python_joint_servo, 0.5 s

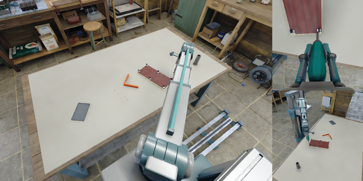R joints 53 87 125 125 5 -84 -69, 496 -566 148, 9 1 -100, 26 -97 1, 28. Torso joints 680. Base. Camera 17 130 902, 51 -33 -79, -54 -84 0
arm.servo_j([0.931, 1.520, 0.125, 0.125, 0.086, -1.464, -1.198])
arm.gripper.move(0.028)
torso.move(0.680)
base.move(0.000, 0.000, 0.000)

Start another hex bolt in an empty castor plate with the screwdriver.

arm.servo_j([0.983, 1.489, 0.089, 0.089, 0.204, -1.230, -1.285])
arm.gripper.move(0.000)
